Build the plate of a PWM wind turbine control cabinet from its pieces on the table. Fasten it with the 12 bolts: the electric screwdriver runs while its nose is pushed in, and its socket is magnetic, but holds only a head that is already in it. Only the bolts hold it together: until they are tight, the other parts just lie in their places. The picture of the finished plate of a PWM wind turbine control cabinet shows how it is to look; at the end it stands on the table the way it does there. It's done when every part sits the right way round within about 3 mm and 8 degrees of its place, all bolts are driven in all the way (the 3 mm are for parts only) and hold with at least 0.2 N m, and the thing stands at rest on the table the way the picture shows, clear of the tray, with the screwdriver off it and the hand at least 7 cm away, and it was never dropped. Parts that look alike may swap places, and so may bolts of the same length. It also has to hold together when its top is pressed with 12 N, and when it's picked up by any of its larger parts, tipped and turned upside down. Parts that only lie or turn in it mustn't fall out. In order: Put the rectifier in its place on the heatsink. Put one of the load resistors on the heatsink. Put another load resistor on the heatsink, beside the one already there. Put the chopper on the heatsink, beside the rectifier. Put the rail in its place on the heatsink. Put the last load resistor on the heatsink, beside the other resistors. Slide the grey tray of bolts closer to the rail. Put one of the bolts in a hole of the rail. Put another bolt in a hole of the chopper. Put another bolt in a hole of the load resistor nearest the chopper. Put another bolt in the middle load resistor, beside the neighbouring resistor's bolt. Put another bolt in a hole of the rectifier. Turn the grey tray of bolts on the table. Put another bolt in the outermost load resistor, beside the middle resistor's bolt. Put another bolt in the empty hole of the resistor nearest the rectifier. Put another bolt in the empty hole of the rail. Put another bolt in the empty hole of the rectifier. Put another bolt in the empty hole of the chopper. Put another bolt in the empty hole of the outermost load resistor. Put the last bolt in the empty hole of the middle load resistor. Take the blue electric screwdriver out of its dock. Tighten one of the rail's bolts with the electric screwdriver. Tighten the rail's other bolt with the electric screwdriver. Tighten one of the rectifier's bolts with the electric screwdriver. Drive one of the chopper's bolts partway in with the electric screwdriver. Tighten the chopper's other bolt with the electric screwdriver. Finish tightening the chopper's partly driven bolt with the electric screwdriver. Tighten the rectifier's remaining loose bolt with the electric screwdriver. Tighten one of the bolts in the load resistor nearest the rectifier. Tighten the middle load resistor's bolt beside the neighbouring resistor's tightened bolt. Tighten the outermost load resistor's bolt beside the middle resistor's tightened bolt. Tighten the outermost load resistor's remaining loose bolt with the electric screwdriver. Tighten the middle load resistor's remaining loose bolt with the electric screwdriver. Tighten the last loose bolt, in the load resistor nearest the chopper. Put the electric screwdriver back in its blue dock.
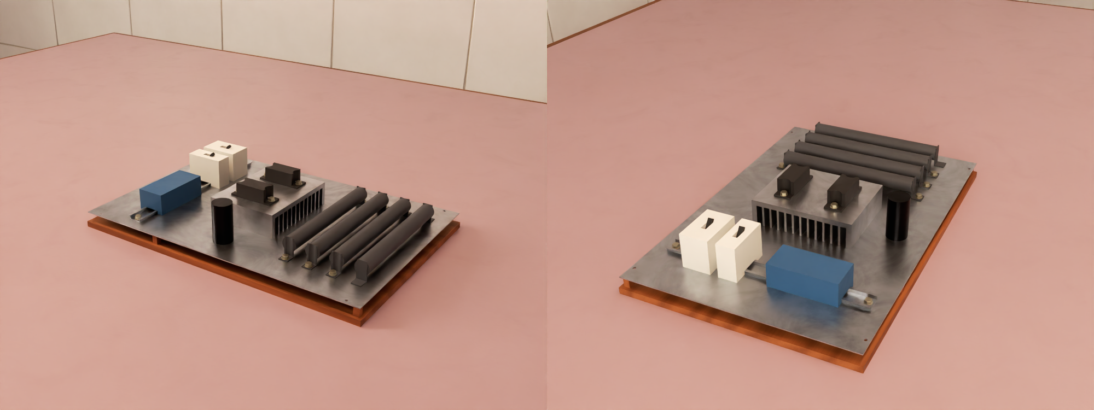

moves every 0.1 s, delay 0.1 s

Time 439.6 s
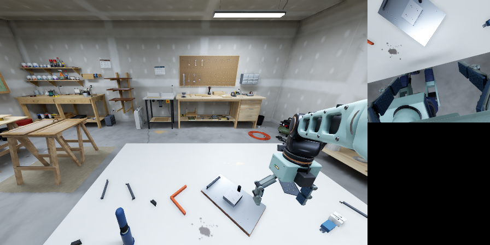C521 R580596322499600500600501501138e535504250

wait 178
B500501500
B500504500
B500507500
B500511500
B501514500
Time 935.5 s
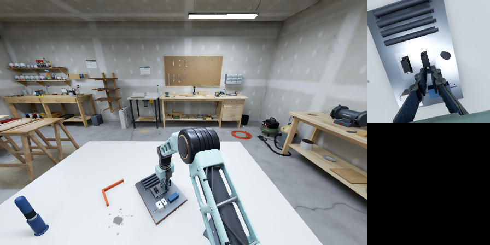C521 R470659389493600505577502564013e508540321

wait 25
R500501500
R500499500
R500497500
R501493499
R502490498
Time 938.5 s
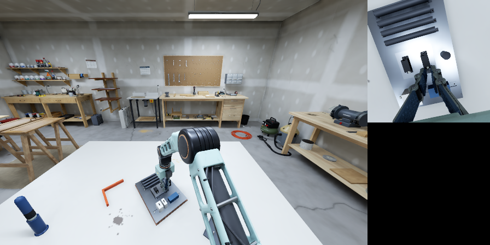C521 R470658388494600505577502564013e508539321

R503487497500499499500
R506487496501498498515
R511487494502495495500
R516489491502493492500
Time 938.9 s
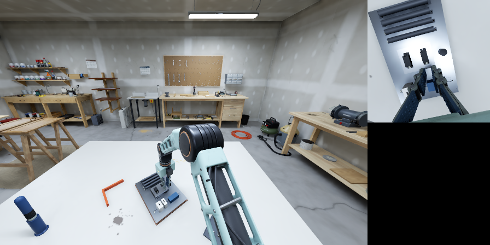C521 R472652387496600506575499566023e509536318

R519492489502491490500
R522494488503489488500
R524496488503488486500
R524498488503488485500
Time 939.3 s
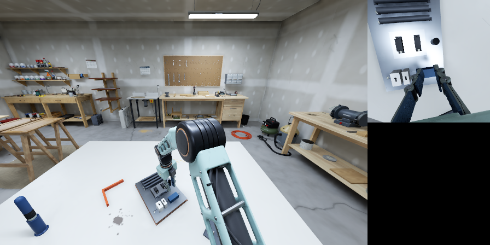C521 R481649382510599511563485576028e508530312

R524498487502488486500
R524497487501488486500
R525497487501488485500
R524498487500489485500
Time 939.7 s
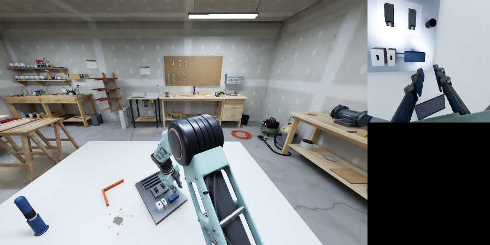C521 R492648377528594518543471586028e504526305

R523499487499489485500
R524499487499489484500
R524499487499490484500
R524500487499490484500
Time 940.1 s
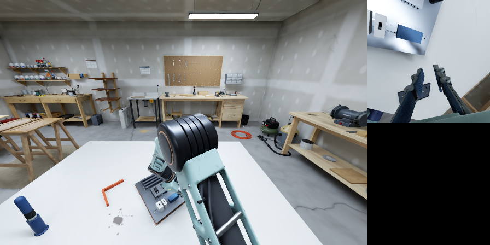C521 R502647371545586524520464591028e501525301

R524501487498491484500
R523501487497491484500
R523500487497491484500
R524501487496492484500
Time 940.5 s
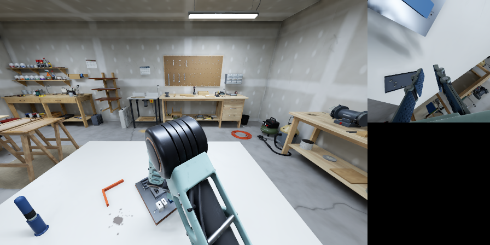C521 R514647365562572531494465594028e494526298

R524502487496492484500
R524503487496492484500
R524503486495493483500
R523504487495494483500
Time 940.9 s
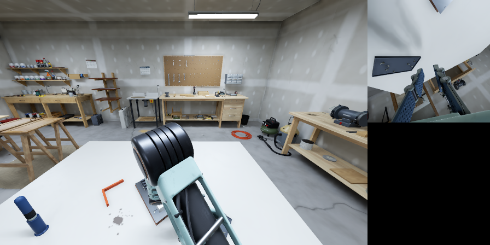C521 R523648360573559534477473594028e489529298

R523507487495494483500
R523512487494494484500
R522518488494495485500
R521522488495496486500
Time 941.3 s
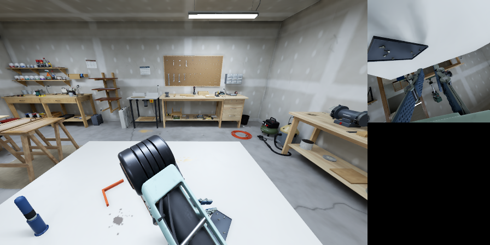C521 R533652355582542538464488592028e481538300

R515523491496497489500
R510519494497499492500
R506514497498499496500
R503508498499499499500
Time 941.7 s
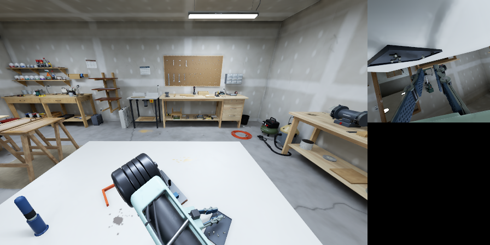C521 R540661351587531539459500591028e472554305

R501503499500500500500
R500501500
hold
hold
hold
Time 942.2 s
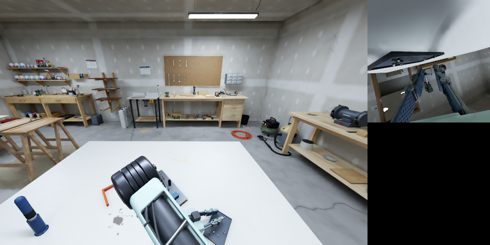C521 R540663351587531539459500591028e470556306

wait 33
R500501500500500500491
R500502500
R500504499500500500485
R501506499
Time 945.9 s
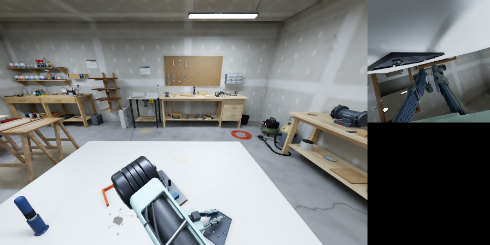C521 R540663351587531539459500591019e470557306

R501508499500499500500
R500508499
R500508499
R500508500
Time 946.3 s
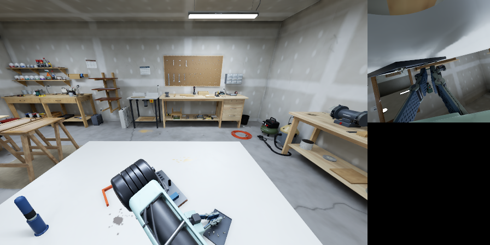C521 R540666350587530540458500591011e469560307

R500506500
R500504500
R500503500
hold
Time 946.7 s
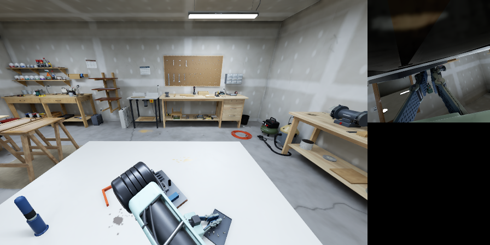C521 R540669350587530540458500591011e468563308

hold
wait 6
R500501500500500501494
R500501500500500501494
R500502500500500500494
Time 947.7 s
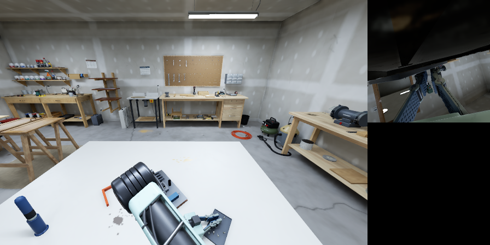C521 R540669350587530540458499591005e468563308

R500501501500500500495
R500500500
hold
hold
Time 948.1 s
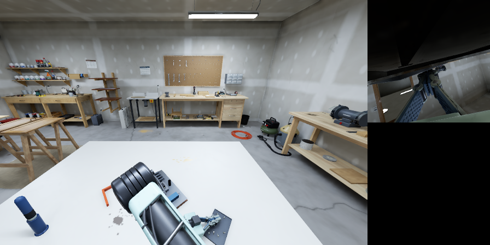C521 R540669350587530540458499591000e468563308

hold
R500501500
R500501500500500500511
hold
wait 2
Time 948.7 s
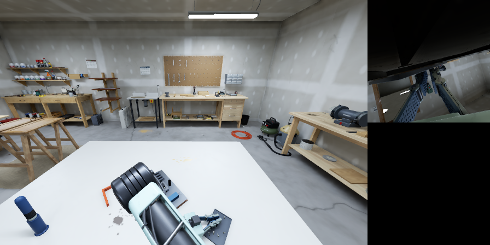C521 R540669350587530540458499591011e468563308

hold
hold
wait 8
R500499500
R500497500
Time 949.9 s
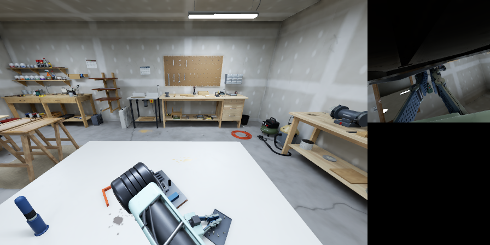C521 R540669350587530540458499591011e468563308

R501495500
R501493500500500501500
R500492501499500502540
R498492503498500504540
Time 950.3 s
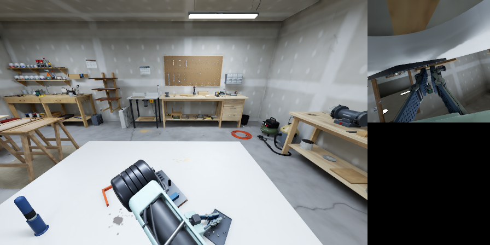C521 R540666351586532540458499591011e470558307

R498492504497500507540
R498493505495500511540
R498495505494500513540
R498496505493500515540
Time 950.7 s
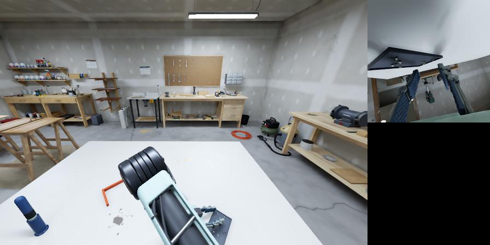C521 R539663352581545538458499591059e476549306

R498498504492500516540
R499498502492501516540
R500499502493501516540
R500499502493500516530
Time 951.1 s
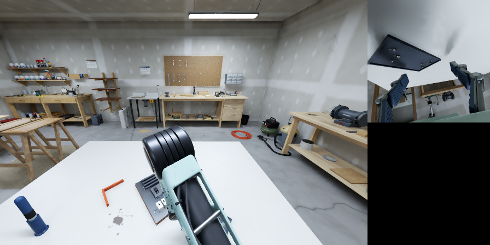C521 R539662354568566530459500591115e491534306

R499499502493500516500
R499498503493500516500
R498498503493500516500
R498498503493500516500
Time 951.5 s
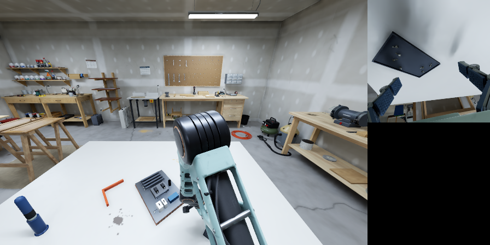C521 R539661355550584522459501591138e507524304

R498498504492500517500
R499498504492500516500
R499498504493500516500
R498499504493500516500
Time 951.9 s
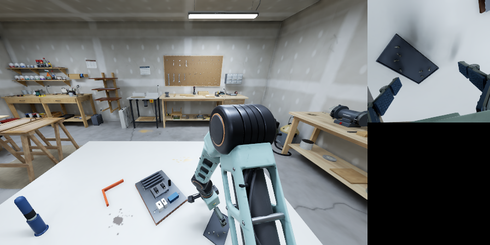C521 R538660357528595512458501591138e525519303

R498499504493500516500
R498499503494500514500
R499499501495500512500
R498500501496500508500
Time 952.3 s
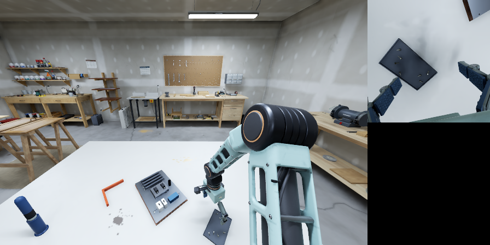C521 R538660358508600502458501591138e543520304

R499500501498500505500
hold
R500500500500500501500
hold
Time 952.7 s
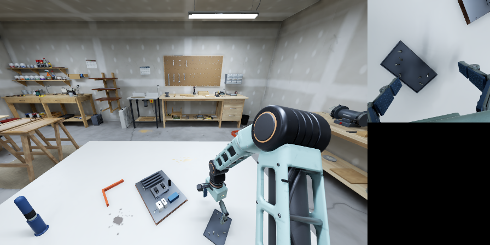C521 R537660359501600500458501591138e549521305

hold
hold
B496500500
B483500500
B469500500
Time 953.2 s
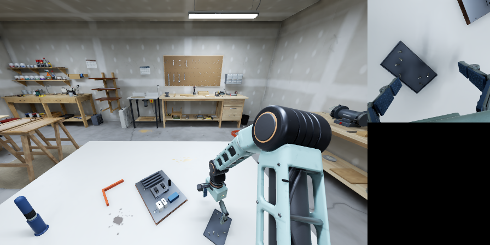C521 R537660358501600499458501591138e550521304

B461500500
B467500500
B481500500
hold
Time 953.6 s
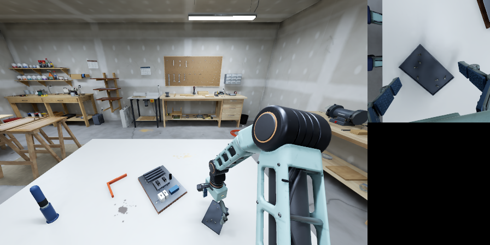C521 R537659359501600500458500591138e549521305

hold
hold
hold
hold
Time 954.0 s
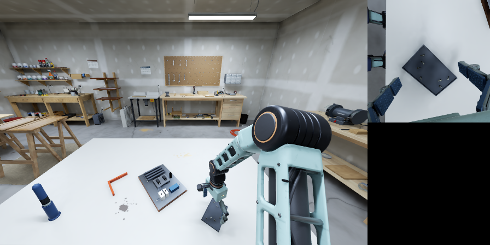C521 R537660359501600500458501591138e549521305

hold
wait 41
R500499500
hold
R500497500
